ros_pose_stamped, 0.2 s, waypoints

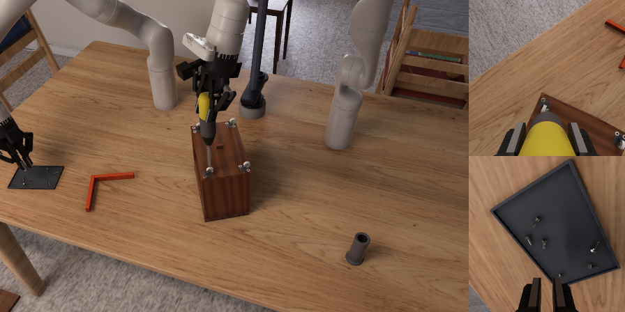R 557 -556 86, 13 30 -94, -97 24 -6, 10. L 495 26 396, 25 -18 -95, -57 -82 1, 37. Camera 1150 309 967, -67 -22 -71, -32 95 1
right_pose: {position: {x: 0.5573, y: -0.5562, z: 0.0859}, orientation: {x: -0.613, y: 0.772, z: 0.079, w: 0.147}}
right_gripper: {position: 0.0102}
left_pose: {position: {x: 0.4948, y: 0.0261, z: 0.3960}, orientation: {x: 0.942, y: -0.297, z: 0.148, w: 0.051}}
left_gripper: {position: 0.0368}

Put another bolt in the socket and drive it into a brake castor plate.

right_pose: {position: {x: 0.5641, y: -0.5817, z: 0.0661}, orientation: {x: -0.535, y: 0.833, z: 0.072, w: 0.120}}
right_gripper: {position: 0.0100}
left_pose: {position: {x: 0.4947, y: 0.0261, z: 0.3972}, orientation: {x: 0.942, y: -0.297, z: 0.148, w: 0.051}}
left_gripper: {position: 0.0254}
